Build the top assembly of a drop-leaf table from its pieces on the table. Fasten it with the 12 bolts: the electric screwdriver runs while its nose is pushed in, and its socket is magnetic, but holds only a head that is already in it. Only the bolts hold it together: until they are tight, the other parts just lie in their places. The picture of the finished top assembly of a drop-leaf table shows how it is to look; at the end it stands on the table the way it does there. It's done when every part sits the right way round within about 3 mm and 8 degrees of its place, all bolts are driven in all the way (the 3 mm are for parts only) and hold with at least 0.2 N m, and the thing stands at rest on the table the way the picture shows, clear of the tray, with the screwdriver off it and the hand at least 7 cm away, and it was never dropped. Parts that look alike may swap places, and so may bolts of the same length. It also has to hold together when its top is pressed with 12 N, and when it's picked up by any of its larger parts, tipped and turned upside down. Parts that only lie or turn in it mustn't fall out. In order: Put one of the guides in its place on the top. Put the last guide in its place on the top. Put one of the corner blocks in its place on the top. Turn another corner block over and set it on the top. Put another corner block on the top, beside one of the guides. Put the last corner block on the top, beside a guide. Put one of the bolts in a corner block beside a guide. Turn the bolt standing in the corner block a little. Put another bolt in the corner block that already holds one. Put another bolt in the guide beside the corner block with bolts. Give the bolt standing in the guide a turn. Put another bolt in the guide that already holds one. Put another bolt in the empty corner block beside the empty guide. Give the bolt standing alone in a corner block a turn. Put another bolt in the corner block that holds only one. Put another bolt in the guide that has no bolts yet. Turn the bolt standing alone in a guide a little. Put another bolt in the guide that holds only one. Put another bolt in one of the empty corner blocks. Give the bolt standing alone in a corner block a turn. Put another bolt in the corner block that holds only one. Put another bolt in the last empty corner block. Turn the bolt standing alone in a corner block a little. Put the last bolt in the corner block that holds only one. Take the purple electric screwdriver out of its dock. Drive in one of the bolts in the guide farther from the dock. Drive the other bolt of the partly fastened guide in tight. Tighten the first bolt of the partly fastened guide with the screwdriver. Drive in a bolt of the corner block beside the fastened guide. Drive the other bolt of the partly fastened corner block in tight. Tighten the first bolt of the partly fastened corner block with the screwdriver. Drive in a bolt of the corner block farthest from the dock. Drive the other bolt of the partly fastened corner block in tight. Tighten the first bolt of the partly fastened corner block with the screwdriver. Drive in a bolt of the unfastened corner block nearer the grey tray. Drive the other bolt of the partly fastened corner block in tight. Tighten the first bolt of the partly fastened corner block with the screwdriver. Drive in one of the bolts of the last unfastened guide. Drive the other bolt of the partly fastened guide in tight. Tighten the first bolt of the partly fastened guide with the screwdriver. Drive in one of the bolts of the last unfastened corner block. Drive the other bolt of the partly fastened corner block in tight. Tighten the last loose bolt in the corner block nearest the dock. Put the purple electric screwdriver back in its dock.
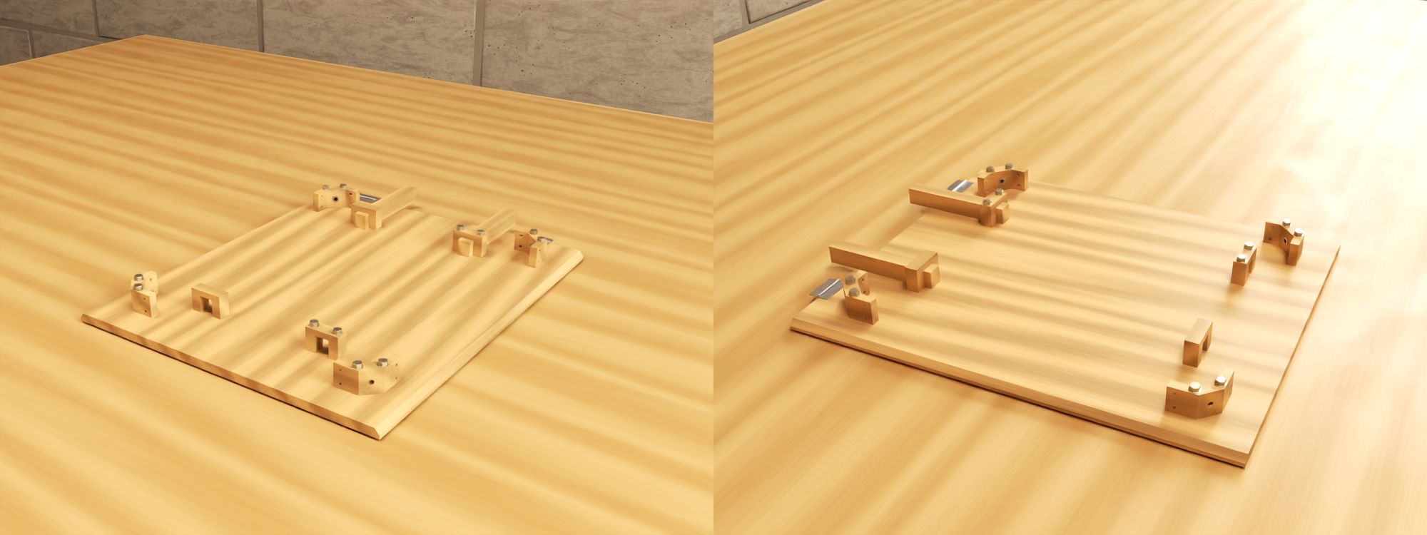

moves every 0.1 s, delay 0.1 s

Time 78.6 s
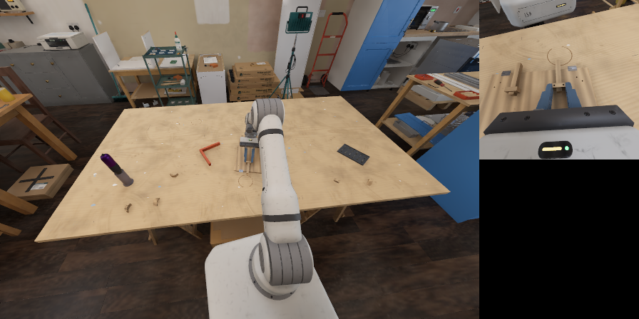C547 R513661395491564423401499511025e523569366 E486548

R500501500
hold
hold
hold
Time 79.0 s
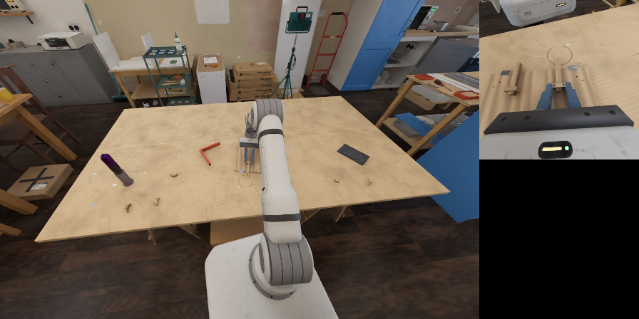C547 R513662395491564423401499511025e523570367 E486548

hold
hold
hold
hold
hold
hold
hold
hold
R500500500500500500515
R500500500500500500508
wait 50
R500498500
R500491500
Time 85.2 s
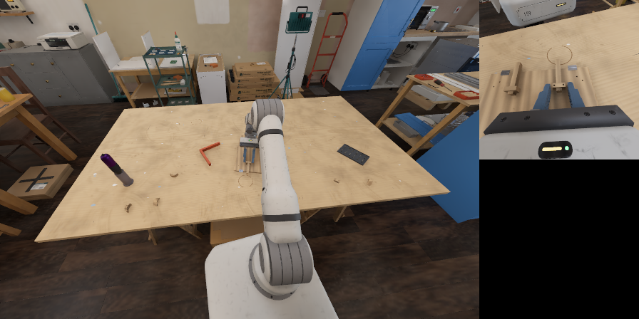C547 R513662396491564423401499511033e523570367 E486548

R501482499501500499504
R511477497505501498500
R523477494509503497500
R534486491514504495500
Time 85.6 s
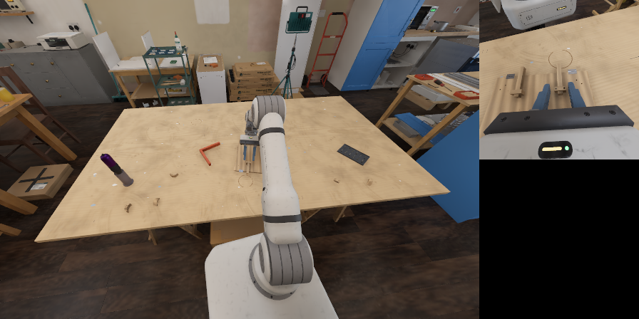C547 R514656395491566425401500511037e524564364 E486548

R538495490517504494500
R540500489518503493500
R541501490518503493500
R541501490518504493500
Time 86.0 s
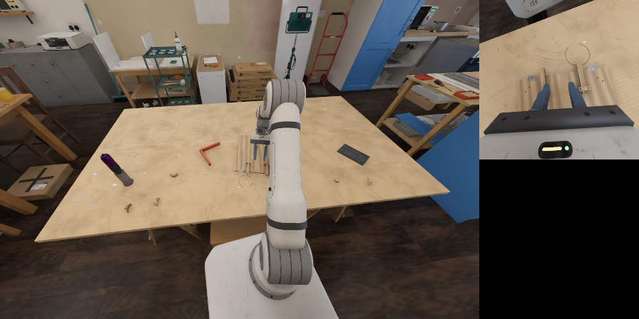C547 R529653391493581442402504517037e531548353 E486548

R541501491518504493500
R541500491518504492500
R540500491518504492500
R540500491518504493500
